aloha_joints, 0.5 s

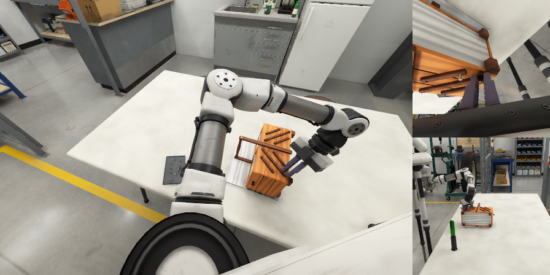R joints 19 105 102 100 61 102 -32, 425 -370 170, -6 49 -87, -99 -12 0, 11. Torso joints 633. Base. Head -16 49. Camera 245 -21 661, 63 -18 -76, -27 -96 0
[0.334, 1.835, 1.772, 1.737, 1.063, 1.775, -0.564, 0.10, 0.633, 0.000, 0.000, 0.000, -0.277, 0.857]

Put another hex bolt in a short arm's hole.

[0.327, 1.843, 1.760, 1.742, 1.056, 1.778, -0.564, 0.14, 0.633, 0.000, 0.000, 0.000, -0.276, 0.857]
